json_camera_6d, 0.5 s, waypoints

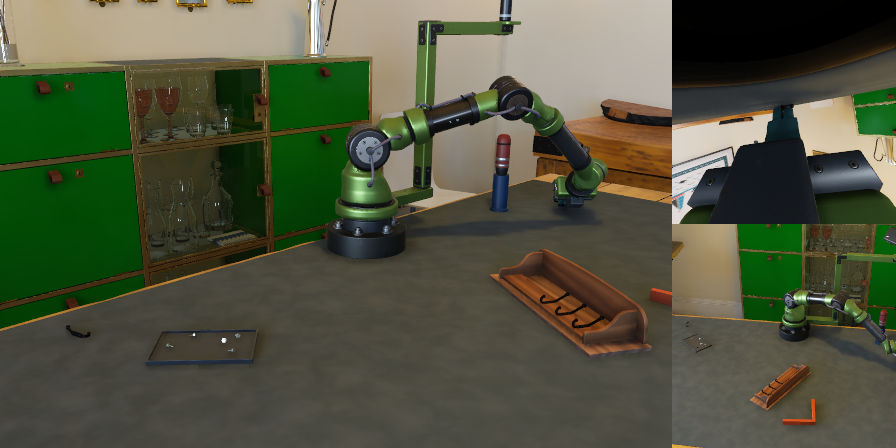R 599 -67 1688, 6 23 97, -100 -2 6, 1. Camera 443, 0 -96 -29
{"arm": {"position": [0.599, -0.067, 1.688], "rotation": [-0.031, 0.974, -0.225, -0.998, -0.018, 0.061], "gripper": 0.001}}

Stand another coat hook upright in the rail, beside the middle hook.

{"arm": {"position": [0.596, -0.074, 1.678], "rotation": [-0.032, 0.974, -0.225, -0.998, -0.019, 0.059], "gripper": 0.000}}
